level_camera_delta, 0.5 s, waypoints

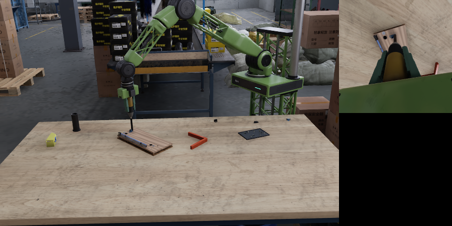R -244 692 1820, 4 100 -2, 72 -1 69, 34. Base. Camera 845, -1 37 93, 100 3 0

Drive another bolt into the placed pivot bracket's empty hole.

R499503500500500501489 B500500500
